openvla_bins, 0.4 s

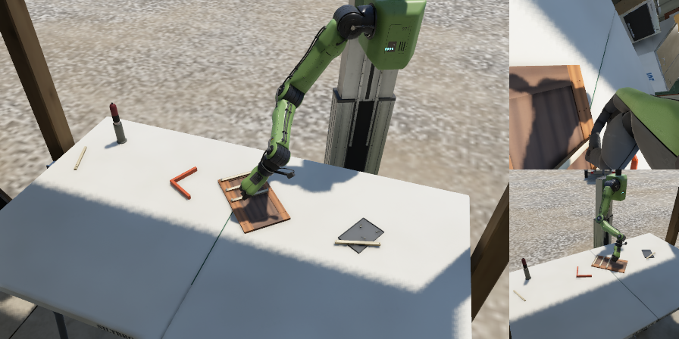R -22 92 1636, -24 35 91, -67 61 -41, 0, tips 18 39 106, 19 52 108, 7 43 69, -10 41 61. Base. Camera 1197, -1 -76 -65

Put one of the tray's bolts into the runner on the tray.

129 130 126 128 127 126 0 128 128 128 128 128 128 128 128 128 128 128 128 130 128 122
